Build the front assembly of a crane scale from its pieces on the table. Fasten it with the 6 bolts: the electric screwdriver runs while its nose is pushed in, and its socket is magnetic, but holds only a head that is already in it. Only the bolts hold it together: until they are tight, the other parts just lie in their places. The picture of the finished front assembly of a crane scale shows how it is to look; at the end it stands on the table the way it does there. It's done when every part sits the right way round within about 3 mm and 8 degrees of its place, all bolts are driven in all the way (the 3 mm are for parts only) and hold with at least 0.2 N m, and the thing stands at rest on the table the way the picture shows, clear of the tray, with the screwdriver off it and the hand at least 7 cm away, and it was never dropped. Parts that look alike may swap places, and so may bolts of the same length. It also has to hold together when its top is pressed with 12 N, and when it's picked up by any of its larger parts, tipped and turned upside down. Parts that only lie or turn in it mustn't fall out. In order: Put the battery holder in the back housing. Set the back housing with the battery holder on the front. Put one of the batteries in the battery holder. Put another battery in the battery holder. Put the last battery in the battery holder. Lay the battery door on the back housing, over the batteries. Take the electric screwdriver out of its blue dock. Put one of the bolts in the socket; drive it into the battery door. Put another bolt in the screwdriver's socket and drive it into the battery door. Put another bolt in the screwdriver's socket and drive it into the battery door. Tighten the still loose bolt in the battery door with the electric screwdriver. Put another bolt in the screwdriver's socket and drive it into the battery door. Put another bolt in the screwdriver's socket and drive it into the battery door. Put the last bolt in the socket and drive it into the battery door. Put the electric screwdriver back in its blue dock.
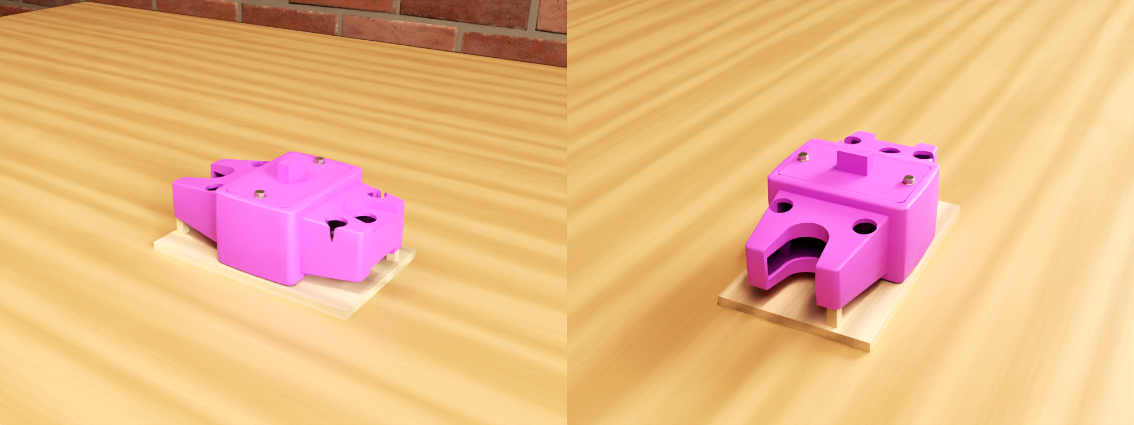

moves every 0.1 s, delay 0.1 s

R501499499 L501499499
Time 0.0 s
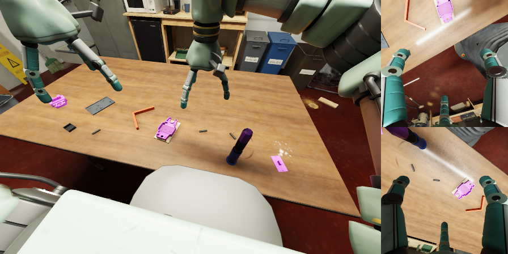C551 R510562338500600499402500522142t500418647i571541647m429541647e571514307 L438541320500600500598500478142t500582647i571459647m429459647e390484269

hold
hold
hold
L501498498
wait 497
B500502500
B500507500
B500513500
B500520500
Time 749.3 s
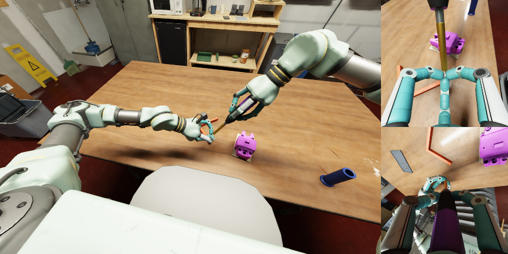C551 R542581331449586497531515406026t500482646i519513647m481511646e622541285 L525613330584555507531464412007t500512632i510494632m490495632e406577322

Rt503521488 Lt500502500i502499500
Rt503521488 L498499498t500502501i502499501
Rt503521488 L496499498
R501497499t503521488 L492501498
R501495499t503521488 L489502498i501500500m499499500
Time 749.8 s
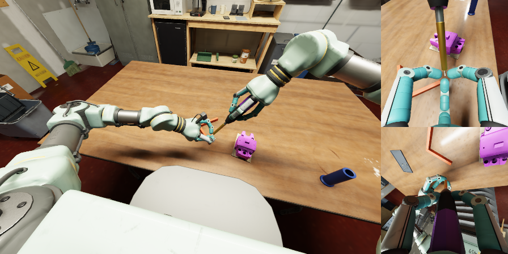C551 R542581332449586497531515406026t500482646i519513647m481511646e622542285 L525613329584554507531464412012t500515632i512493632m488493632e405577322

R502494499t503521488 L489503498
R503493498501500499500t503521488 L490502498
R505493497501499497500t503521488
R507493495502498495500t503521488 L498499499500500501500
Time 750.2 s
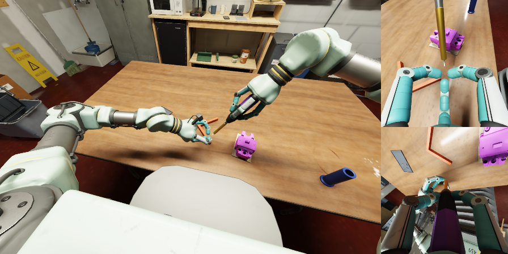C551 R542580332450586497531515406026t500482646i519513647m481511646e622541285 L521615329584554507531464412014t500515633i513493632m487493632e402576320

R509494493502497491500t503521488 L503497501498499502500e506492507
R511496490503496488500t503521488 L508495504494498503500
R513497488503494485500t503521488 L518493510487496507500
R515498487504492482500t503521488 L529490515480494511500
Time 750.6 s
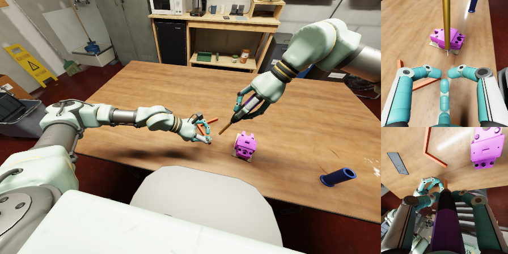C551 R546578330458591498536514408026t500482646i519513647m481511646e622536284 L521614330582556506533462414014t500515633i513493632m487492632e403574321

R516499487503492481500t503521488i461480469 L539489520476491514500
R517500486503492480500t503522488 L543491523473489516500
R515503486502493482500t503522488 L546494524473487518500
R512506487502493485500t503521488 L546495523474486519500
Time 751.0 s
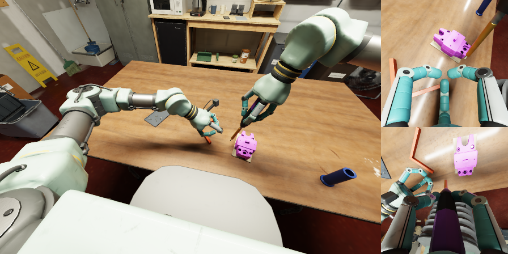C551 R552579325481598499547508412026t500482646i519513647m481511646e620527284 L534612337572569496548445431014t500515633i513493632m487492632e421566332

R509509490501495489500t503521488 L546499521476486519500
R506510493501496492500t503522488 L545503520478485519500
R503509496500498495500t503522488 L542505515482487517500
R500508497t503522488 L536506510487489514500
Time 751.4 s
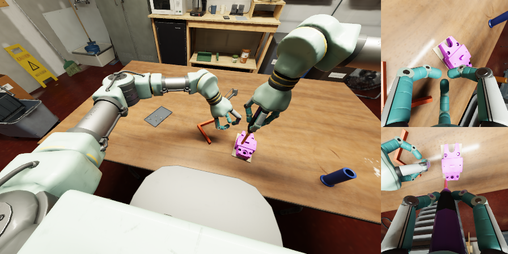C551 R557583321498600500555501416026t500482646i519513647m481511646e618524284 L552613346553582481574443465014t500515633i513493632m487492632e457559337

R498507498500500499500t503521488 L526506503492493509500
R498505498t503521488 L516506498
Rt503522488 L507503497
R498499499t503522488 L502501498
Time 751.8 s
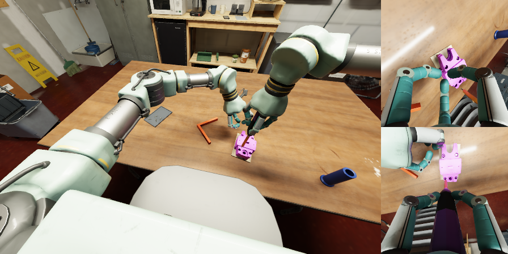C551 R553588321499600500556501417026t500482646i519513647m481511646e613526285 L557616347546585476583449477014t500515633i513493632m487492632e464559334

Rt503522488
Rt503521488
Rt503521488
Rt503522488
Rt503522488
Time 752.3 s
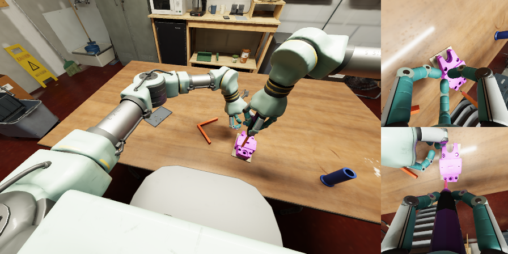C551 R553588321499600500556501417026t500482646i519513647m481511646e614526285 L558617347546585476583449477014t500515633i513493632m487492632e466560334

Rt503522488
Rt503521488m534486476
Rt503521488 Lt500497504i500500495m500500497
Rt503522488 Lt500493509i499500487m500500487
Rt503522489m534486477 Lt500491513i503498480m498498480
Rt503522489 Lt500488509i504498485m497498484
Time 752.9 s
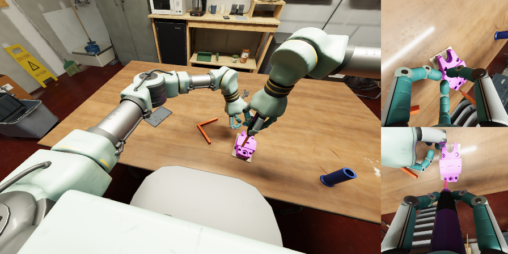C551 R553588321499600500555501417026t500482646i519513647m481511646e614526285 L558617347546585476583449477010t500511639i512493624m488493625e465560334

Rt503522488 Lt500492504i503499488m498499487
Rt503522488 Lt500495501i503498494m497499494
Rt503522488 Lt500496500
Rt503522488 Lt500498501
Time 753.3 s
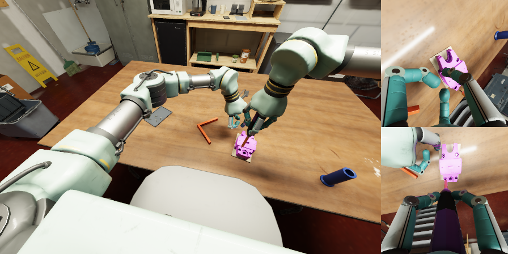C551 R553588321499600500555501417026t500482646i519513647m481511646e614526285 L558617347546585476583449477009t500501646i516491608m484491608e465560334

Rt503522488i462479470
Rt503522488m534487477
Rt503522488
Rt503522488
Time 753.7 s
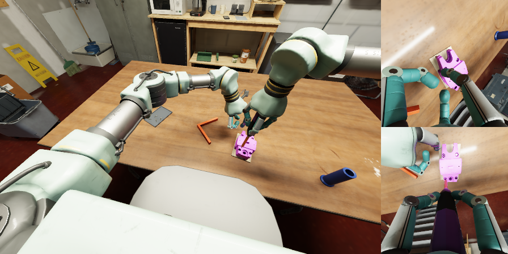C551 R553588321499600500555501417026t500482646i520512647m481512646e614526285 L558617347546585476583449477010t500500647i517490608m483491608e465560334

Rt503522488
Rt503522488
Rt503522488
Rt503522488
Rt503522488
Rt503522488
Rt503522488
Rt503522488
Rt503522488
Rt503522488
Rt503522488
Rt503522488
Rt503522488
Rt503522488
Rt503522488
Rt503522488
Rt503522488
Rt503522488m534486477
Rt503522488
Rt503522487
Rt503522487
Rt503522487
Rt503522488
Rt503522488
